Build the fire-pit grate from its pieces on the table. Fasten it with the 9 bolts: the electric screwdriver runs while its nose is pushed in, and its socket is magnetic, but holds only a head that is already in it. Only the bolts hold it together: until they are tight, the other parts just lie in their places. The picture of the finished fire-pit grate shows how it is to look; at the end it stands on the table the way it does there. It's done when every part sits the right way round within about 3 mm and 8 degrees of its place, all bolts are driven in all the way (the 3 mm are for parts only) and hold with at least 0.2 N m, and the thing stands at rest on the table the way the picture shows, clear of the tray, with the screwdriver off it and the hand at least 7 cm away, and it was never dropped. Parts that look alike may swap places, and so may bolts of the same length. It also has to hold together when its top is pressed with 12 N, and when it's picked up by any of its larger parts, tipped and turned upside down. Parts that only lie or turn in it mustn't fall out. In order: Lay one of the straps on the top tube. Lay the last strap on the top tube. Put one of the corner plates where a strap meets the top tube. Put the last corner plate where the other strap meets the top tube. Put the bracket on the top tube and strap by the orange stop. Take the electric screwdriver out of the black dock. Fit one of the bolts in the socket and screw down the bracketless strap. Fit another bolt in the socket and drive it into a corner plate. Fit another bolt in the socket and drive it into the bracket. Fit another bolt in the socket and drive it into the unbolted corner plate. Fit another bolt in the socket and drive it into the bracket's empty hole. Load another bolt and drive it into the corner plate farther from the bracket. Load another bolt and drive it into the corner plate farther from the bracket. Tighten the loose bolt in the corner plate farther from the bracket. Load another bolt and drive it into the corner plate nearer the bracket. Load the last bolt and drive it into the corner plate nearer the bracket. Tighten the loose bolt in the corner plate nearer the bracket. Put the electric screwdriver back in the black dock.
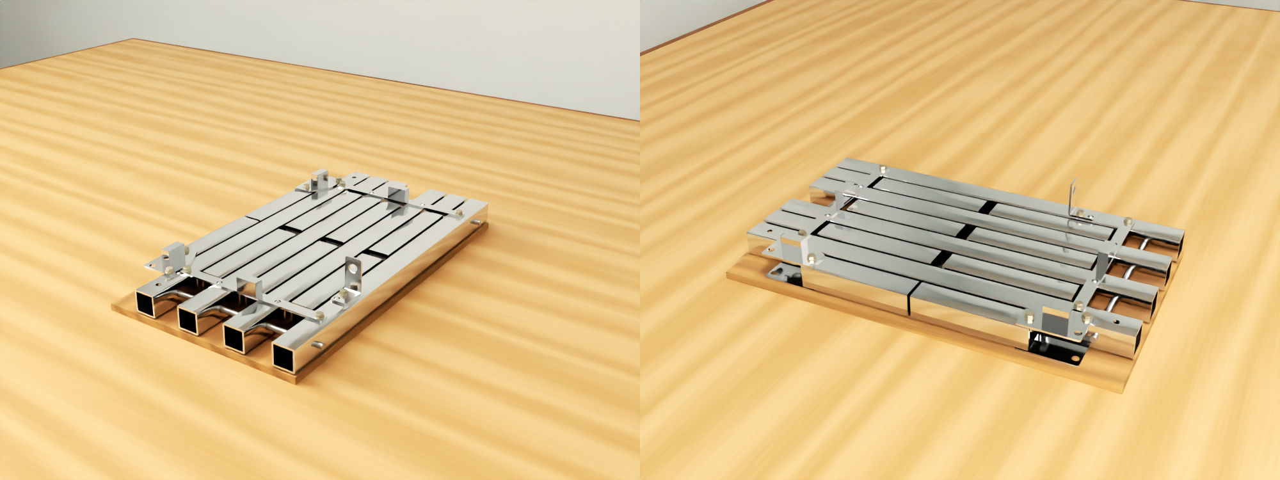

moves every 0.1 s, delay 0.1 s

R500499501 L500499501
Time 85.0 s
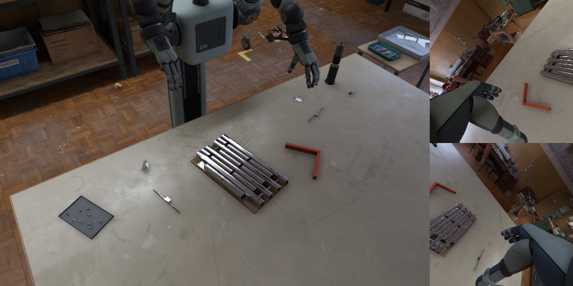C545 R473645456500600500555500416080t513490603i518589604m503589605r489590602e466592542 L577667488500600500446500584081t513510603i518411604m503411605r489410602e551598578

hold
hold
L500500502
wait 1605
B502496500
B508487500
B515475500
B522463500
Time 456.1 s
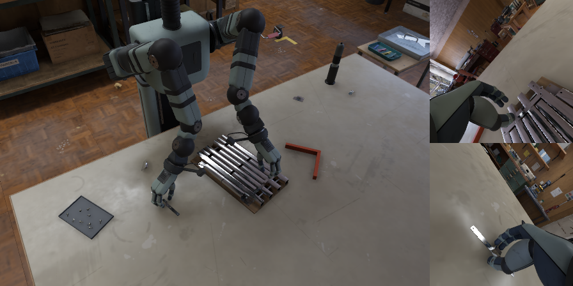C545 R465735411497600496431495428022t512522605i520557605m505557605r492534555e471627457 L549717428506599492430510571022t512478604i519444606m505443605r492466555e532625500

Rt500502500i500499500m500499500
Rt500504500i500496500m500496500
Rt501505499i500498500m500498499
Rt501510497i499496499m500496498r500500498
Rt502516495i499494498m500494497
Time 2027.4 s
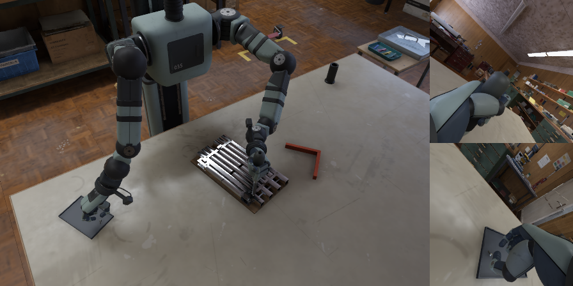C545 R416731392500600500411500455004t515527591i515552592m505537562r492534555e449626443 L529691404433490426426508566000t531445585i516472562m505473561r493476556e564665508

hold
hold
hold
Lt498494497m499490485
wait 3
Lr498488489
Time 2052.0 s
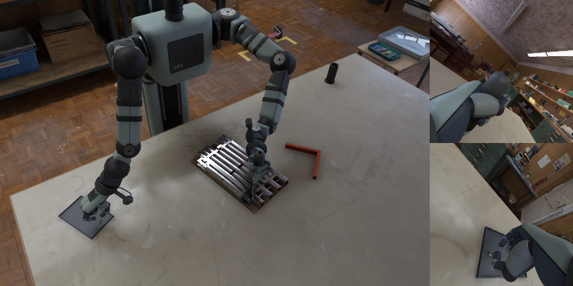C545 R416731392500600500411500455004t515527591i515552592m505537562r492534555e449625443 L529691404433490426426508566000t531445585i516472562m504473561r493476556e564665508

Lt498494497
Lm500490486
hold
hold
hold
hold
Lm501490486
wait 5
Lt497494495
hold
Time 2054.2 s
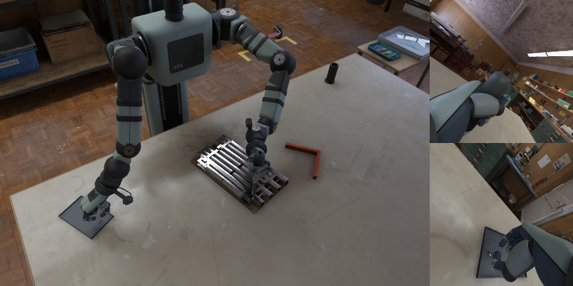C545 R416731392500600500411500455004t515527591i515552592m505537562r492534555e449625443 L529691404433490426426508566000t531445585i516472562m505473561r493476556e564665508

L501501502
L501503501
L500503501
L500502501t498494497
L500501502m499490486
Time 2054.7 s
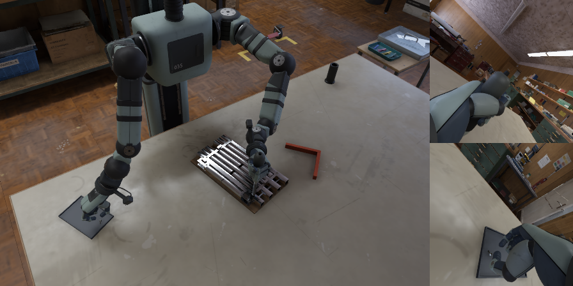C545 R416731392500600500411500455004t515527591i515552592m505537562r492534555e449625443 L529693404433490426426508566000t531445585i516472562m505473561r493476556e564667507

L500500502
L500500502
hold
Lm500490486
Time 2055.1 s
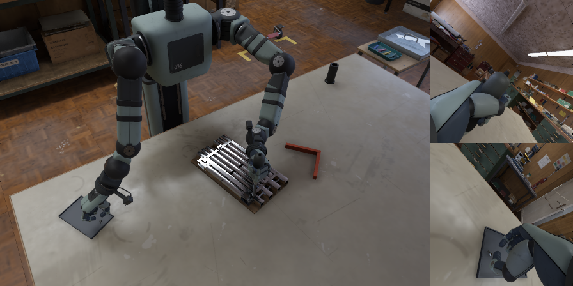C545 R416731392500600500411500455004t515527591i515552592m505537562r492534555e449625443 L529694404433490426426508566000t531446586i516472562m504473561r493476556e564667507

L499498501
hold
L500499501
Lt497493496
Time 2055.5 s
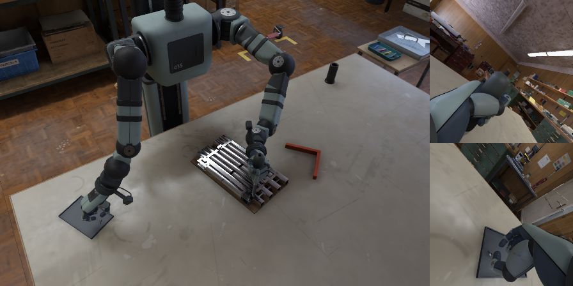C545 R416731392500600500411500455004t515527591i515552592m505537562r492534555e449625443 L529694404433490426426508566000t531446586i516472562m504473561r493476556e564667507

hold
Lm501490486
hold
Lt498493495
hold
hold
hold
Lm500490486
hold
hold
hold
hold
Lr498488489
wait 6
Lt497494497r499488489
hold
hold
Lm499490486
hold
hold
Lm500490486
hold
hold
Lr499488489
Lt497494496
hold
hold
hold
Lt498494496
Lm501490486
hold
hold
hold
Lr500488489
hold
hold
Lm500490486
hold
Lr499488489
hold
hold
Lt498494497r498488489
hold
hold
hold
hold
Lm499490486
hold
hold
Lt497494496
hold
hold
Lm500490486
hold
hold
Lm501490486
hold
hold
hold
Li501492482
hold
hold
hold
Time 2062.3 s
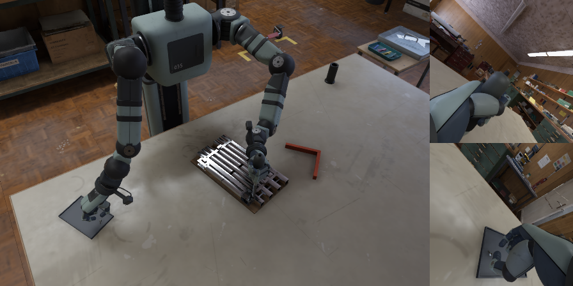C545 R416731392500600500411500455004t515527591i515552592m505537562r492534555e449625443 L529694404433490426426508566000t530445585i516472562m505473561r493476556e564667507

hold
hold
hold
Lm500490487
Li502492482
hold
hold
Lr499488489
hold
hold
hold
hold
hold
Lt498494497m500490486
hold
hold
hold
hold
Lt498494496
hold
hold
hold
hold
Lt498494496
hold
hold
Lm499490486
Li502492483
hold
hold
Lr500488489
Lm500490485
hold
hold
Lm501490485r499488489
hold
hold
hold
Lr498488489
hold
hold
hold
hold
Lm500490486
Lt497494497
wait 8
Lm499490486
hold
hold
hold
Lm500490486
Lt498494496
hold
Lr499488489
hold
Lm501490486
hold
L500499501
L499501501
L499502501
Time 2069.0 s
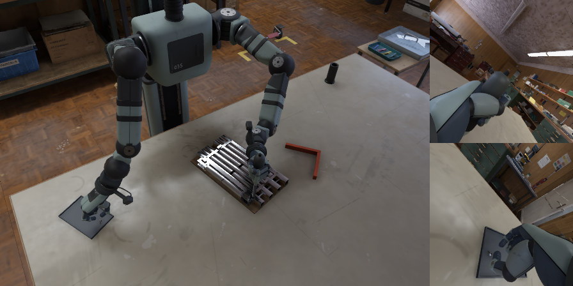C545 R416731392500600500411500455004t515527591i515552592m505537562r492534555e449625443 L529694404433490426426508566000t531445586i516472562m505473561r493476556e563668507

L500502501
L500503501
L500504502
Lm500490486
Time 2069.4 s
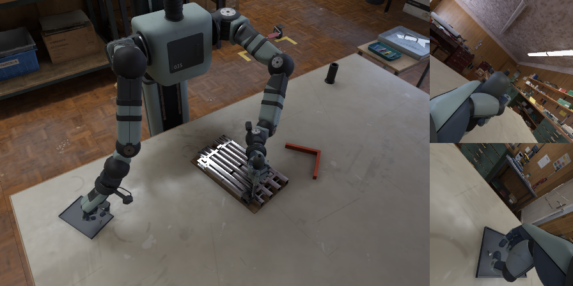C545 R416731393500600500411500455004t515527591i515552592m505537562r492534555e449626443 L529695404433491426426508566000t531445586i516472562m505473561r493476556e563668507

hold
L500503502
hold
R500499501 L500503503
hold
L500503502
L499503501i502492482
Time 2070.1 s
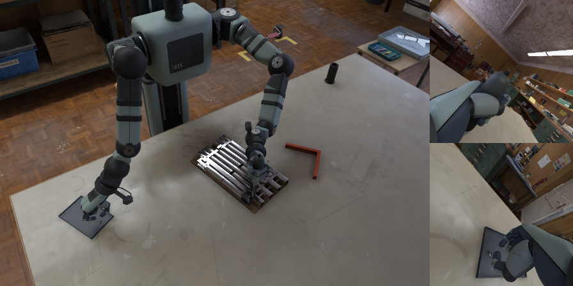C545 R416731392500600500411500455004t515527591i515552592m505537562r492534555e449626443 L529695404433491426426509566000t531445586i516472562m505473561r493476556e563668507

L500503501m499490486
L500503500
L501503501t497494496
L502503501
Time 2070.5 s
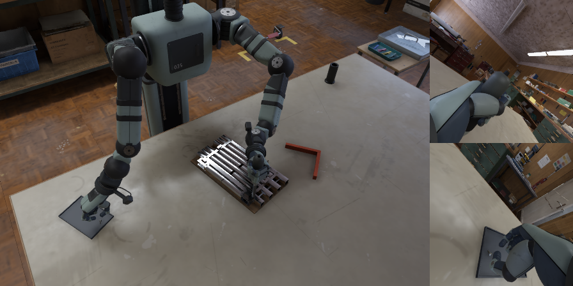C545 R416731393500600500411500455004t515527591i515552592m505537562r492534555e449626443 L529695403433491426426508566000t531445585i516472562m504473561r493476556e563668507

L501503502e500509502
Lm500490486
L500503503
hold
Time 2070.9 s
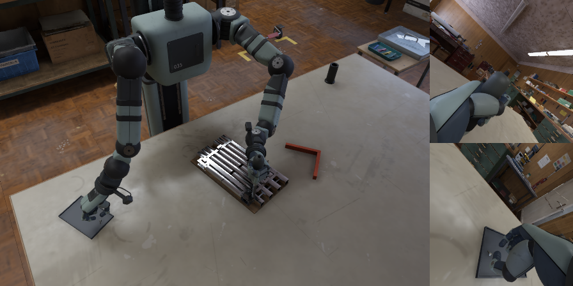C545 R416731393500600500411500455004t515527591i515552592m505537562r492534555e449626443 L529695403433491426426508566000t531445585i516472562m504473561r493476556e563669508

hold
hold
hold
hold
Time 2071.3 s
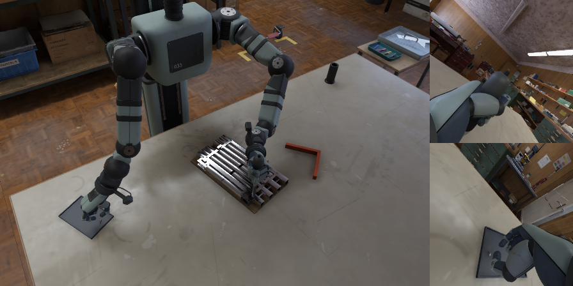C545 R416731393500600500411500455004t515527591i515552592m505537562r492534555e449626443 L529695404433491426426508566000t531445585i516472562m504473561r493476556e563669508

Lt498494497
Lm501490486
hold
hold
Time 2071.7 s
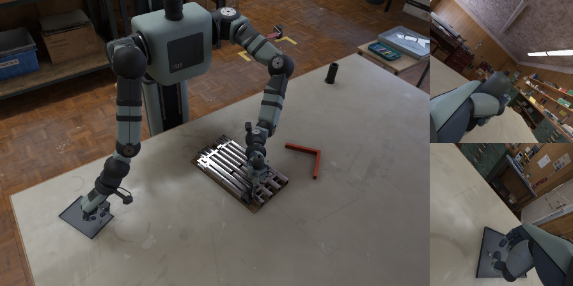C545 R416731392500600500411500455004t515527591i515552592m505537562r492534555e449626443 L529695404433491426426508566000t531445586i516472562m505473561r493476556e563669508

hold
Li501492483
Lm500490486
hold
L501501502
L501499502
L501498502
R500499501 L501498502
L500497502
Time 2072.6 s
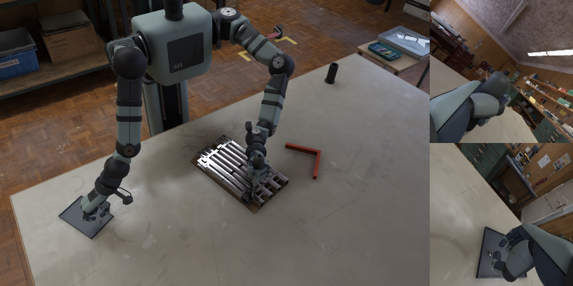C545 R416731392500600500411500455004t515527591i515552592m505537562r492534555e449625443 L529695404433491426426508567000t531445586i516472562m505473561r493476556e564669508

L500496502t497494496
L500495502m499490486
L500493502
L500492502
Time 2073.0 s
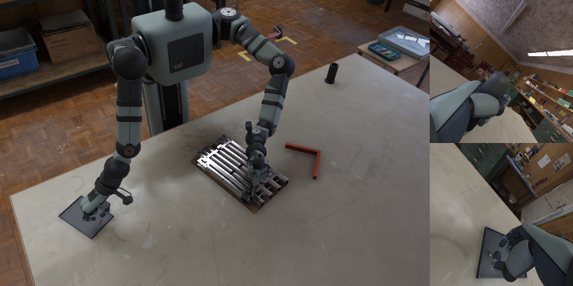C545 R416731392500600500411500455004t515527591i515552592m505537562r492534555e449625443 L529693404433490426426508566000t530445585i516472562m504473561r493476556e564668508

L500494502
L500494502i502492482m500490486
L500493502
Lr499489488
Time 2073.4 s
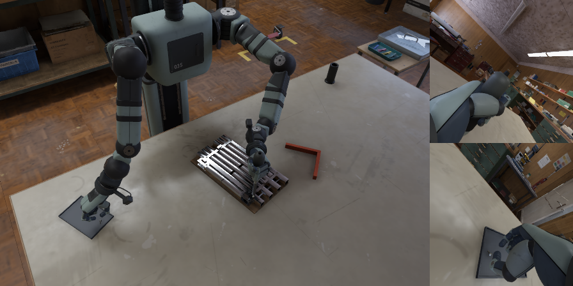C545 R416731392500600500411500455004t515527591i515552592m505537562r492534555e449625443 L529691404433490426426508566000t530445585i516472562m504473561r493476556e565666508

hold
Lm501490486
hold
L500498501
hold
Lr499488489
hold
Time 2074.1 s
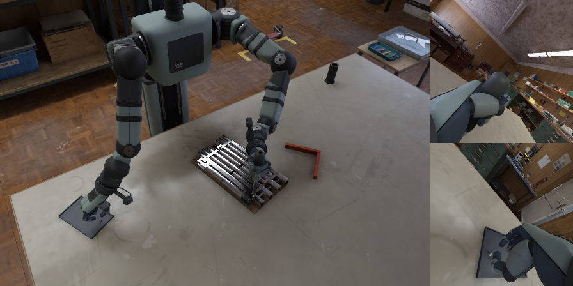C545 R416731392500600500411500455004t515527591i515552592m505537562r492534555e449625443 L529691404433490426426508566000t531445586i517472562m505473561r493476556e565666508

hold
hold
hold
Lm500490486
hold
hold
hold
Lt498494497
Li503492483
hold
hold
Lt498494496
hold
Li502492483
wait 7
Li501492483
hold
Lm499490486
hold
hold
Lm500490486
hold
Lr499488490
hold
Lt497494496
hold
hold
hold
Lm501490486
Lr499488489
hold
Lt498494497
Li502492483
hold
hold
hold
hold
hold
Lm500490486
hold
hold
Lr499489488
hold
hold
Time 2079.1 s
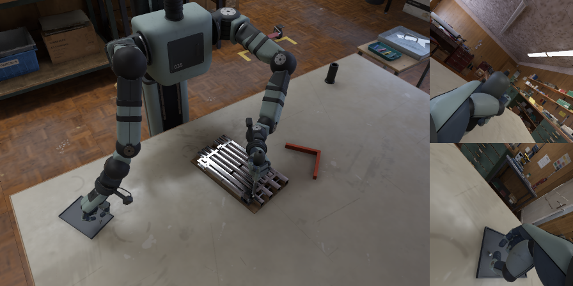C545 R416731392500600500411500455004t515527591i515552592m505537562r492534555e449625443 L529691404433490426426508566000t531445586i516472562m505473561r493476556e565666508

hold
hold
hold
hold
hold
hold
Lm499490486
Lr498488489
Lt498494496
hold
hold
Lm500490486r499488489
hold
Lm501490486
hold
hold
Lr499488489
hold
hold
hold
hold
Lt497494496
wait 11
Li503492482
Lm500490485r500488489
hold
Lt498494497
Lr499488489
Li502492482
hold
hold
hold
Lr498488489
Lm499490486
hold
hold
hold
Lm500490486
Li501492483
hold
hold
hold
Lm501490486
